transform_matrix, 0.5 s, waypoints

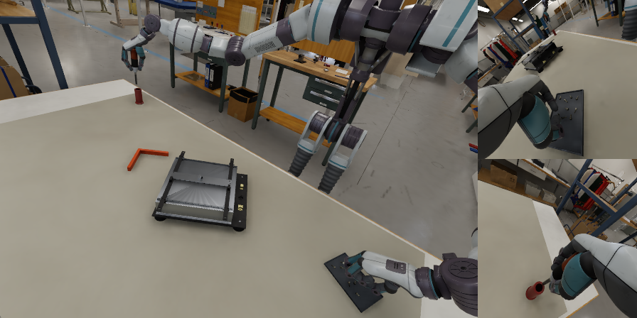R 372 -1039 212, 0 0 -100, 77 -64 0, 21, tips 22 34 153, 34 76 155, 9 76 154. L 565 330 30, 0 -9 -100, -8 99 -9, 2, tips 24 -42 133, 27 -74 135, 8 -55 93. Base. Camera 1074 167 652, -68 -42 -60, -61 78 15
right matrix: 0.642 0.766 -0.001 0.372 0.766 -0.642 0.002 -1.039 0.001 -0.002 -1.000 0.212; gripper: 0.021; thumb: 0.022 0.034 0.153; index: 0.034 0.076 0.155; middle: 0.009 0.076 0.154
left matrix: -0.997 -0.079 0.003 0.565 -0.079 0.993 -0.092 0.330 0.005 -0.092 -0.996 0.030; gripper: 0.002; thumb: 0.024 -0.042 0.133; index: 0.027 -0.074 0.135; middle: 0.008 -0.055 0.093
base: 0.000 0.000 0.000

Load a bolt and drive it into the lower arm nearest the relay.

right matrix: 0.642 0.766 -0.001 0.372 0.766 -0.642 0.007 -1.038 0.004 -0.005 -1.000 0.212; gripper: 0.006; thumb: 0.025 0.059 0.145; index: 0.030 0.057 0.148; middle: 0.009 0.071 0.152
left matrix: -0.993 -0.113 0.016 0.558 -0.114 0.987 -0.109 0.328 -0.004 -0.110 -0.994 0.004; thumb: 0.024 -0.043 0.133
